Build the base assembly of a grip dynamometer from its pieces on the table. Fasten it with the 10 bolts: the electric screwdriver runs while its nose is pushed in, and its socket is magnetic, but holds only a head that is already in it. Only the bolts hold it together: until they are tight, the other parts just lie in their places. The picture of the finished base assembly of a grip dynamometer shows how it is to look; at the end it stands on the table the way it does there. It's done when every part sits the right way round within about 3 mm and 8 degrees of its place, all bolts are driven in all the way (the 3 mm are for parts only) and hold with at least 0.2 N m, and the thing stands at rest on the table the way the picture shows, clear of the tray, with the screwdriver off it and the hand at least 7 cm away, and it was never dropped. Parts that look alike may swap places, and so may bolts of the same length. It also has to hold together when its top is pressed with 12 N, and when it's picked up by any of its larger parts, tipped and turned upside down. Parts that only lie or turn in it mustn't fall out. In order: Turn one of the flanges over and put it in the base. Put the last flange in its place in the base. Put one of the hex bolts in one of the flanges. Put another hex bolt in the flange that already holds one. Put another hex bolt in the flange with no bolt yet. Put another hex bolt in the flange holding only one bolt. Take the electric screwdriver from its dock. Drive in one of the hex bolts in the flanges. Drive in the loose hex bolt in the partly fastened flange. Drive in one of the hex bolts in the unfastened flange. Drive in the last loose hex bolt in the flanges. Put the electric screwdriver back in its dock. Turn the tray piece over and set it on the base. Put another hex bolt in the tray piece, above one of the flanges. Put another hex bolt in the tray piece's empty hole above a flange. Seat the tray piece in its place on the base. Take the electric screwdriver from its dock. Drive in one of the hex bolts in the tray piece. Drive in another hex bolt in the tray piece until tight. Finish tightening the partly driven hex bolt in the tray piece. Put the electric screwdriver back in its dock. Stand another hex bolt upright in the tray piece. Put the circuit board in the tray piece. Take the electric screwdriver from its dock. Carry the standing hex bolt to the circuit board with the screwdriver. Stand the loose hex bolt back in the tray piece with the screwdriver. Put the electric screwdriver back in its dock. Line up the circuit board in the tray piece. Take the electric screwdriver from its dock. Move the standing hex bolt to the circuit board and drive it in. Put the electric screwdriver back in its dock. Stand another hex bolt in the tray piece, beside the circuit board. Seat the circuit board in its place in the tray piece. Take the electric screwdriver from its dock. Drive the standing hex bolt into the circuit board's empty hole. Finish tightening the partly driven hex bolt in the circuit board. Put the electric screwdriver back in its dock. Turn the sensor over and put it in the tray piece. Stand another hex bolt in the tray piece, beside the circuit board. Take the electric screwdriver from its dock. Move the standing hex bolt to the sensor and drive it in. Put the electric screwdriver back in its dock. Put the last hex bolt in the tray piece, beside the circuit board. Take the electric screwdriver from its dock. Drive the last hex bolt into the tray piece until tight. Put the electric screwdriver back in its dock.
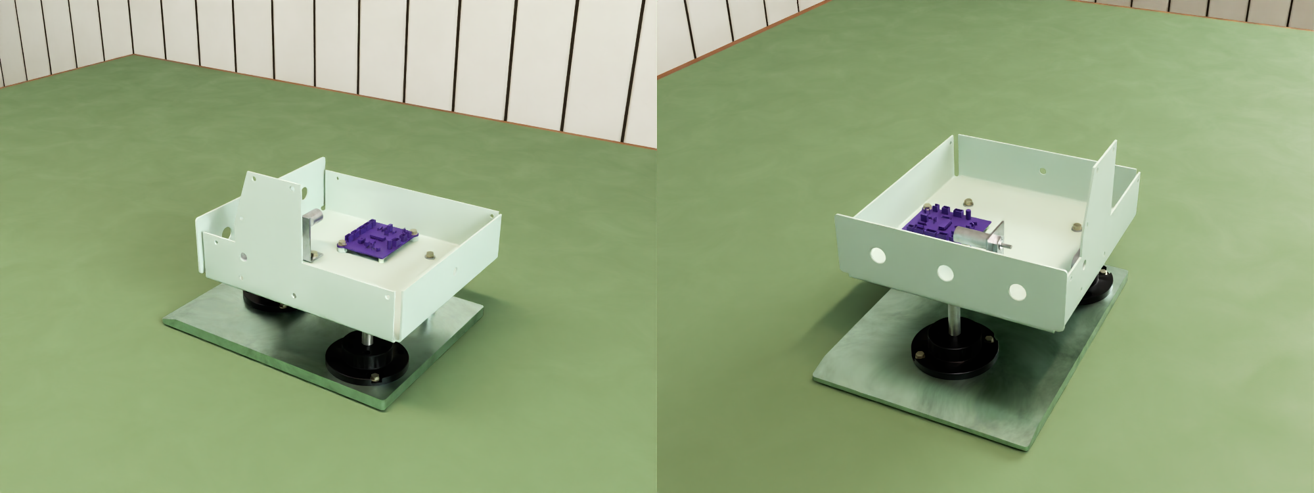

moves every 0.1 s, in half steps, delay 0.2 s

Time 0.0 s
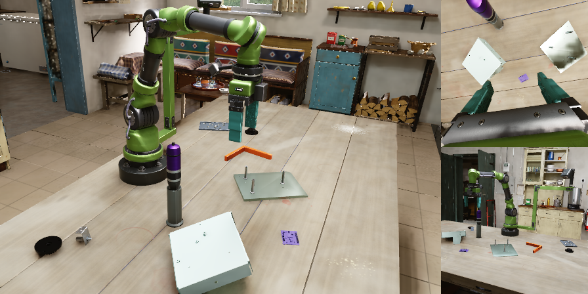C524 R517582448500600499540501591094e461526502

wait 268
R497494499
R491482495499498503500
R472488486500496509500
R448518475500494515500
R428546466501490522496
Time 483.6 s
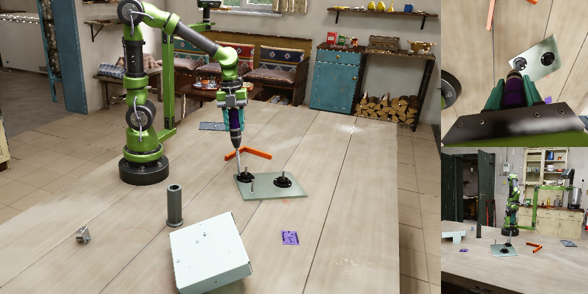C524 R517609522514599491598485486037e438521523

R511498491505500507500
R513498490505500507500
R513498490506500508500
R513498490506500508500
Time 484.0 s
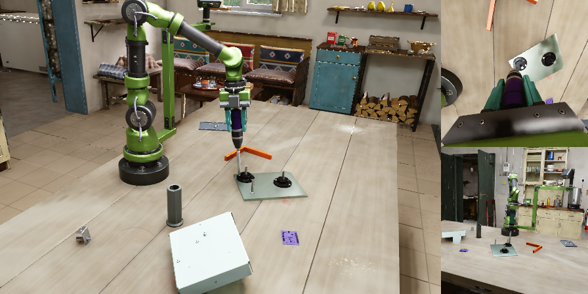C524 R519609520508600495599491486037e443521523

R511498491506500508500
R510498493503500507500
R507498497502500504500
hold
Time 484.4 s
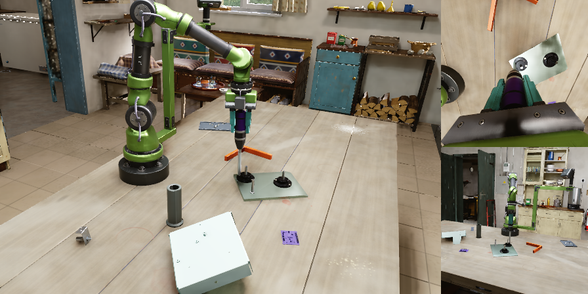C524 R522609519502600499599498485037e449521522

hold
hold
hold
hold
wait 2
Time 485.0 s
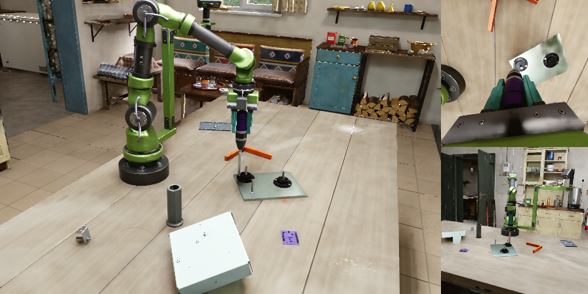C524 R522609519502600500599498485037e449521522

R501502497
R501506497498500501500
R499510498
R499512498
hold
R499508498
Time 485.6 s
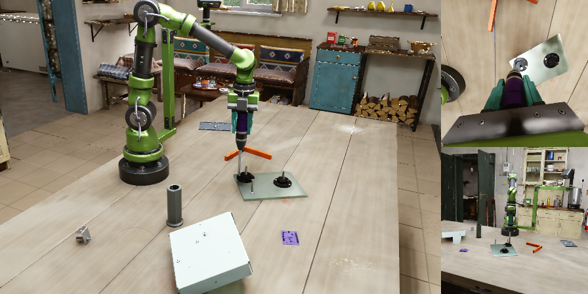C524 R522610519501600500599499485037e450521522

hold
R499508498
hold
R499510498
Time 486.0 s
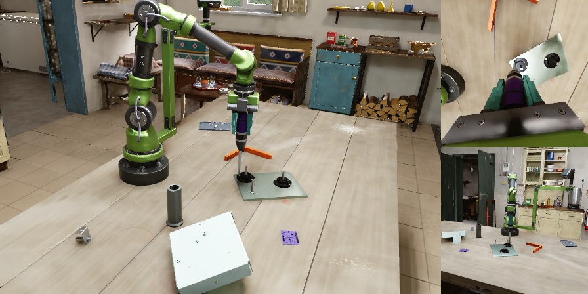C524 R522610519501600500599499485037e450521522

hold
R499508498
hold
hold
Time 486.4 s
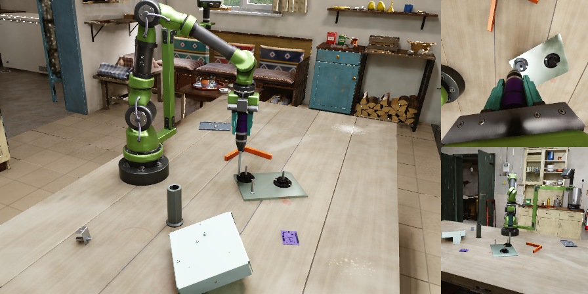C524 R522611519501600500599499485037e451521522

hold
R499510498
hold
hold
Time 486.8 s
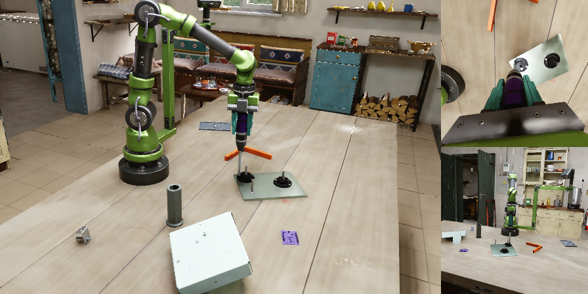C524 R522611519501600500599499485037e451521522

hold
hold
hold
hold
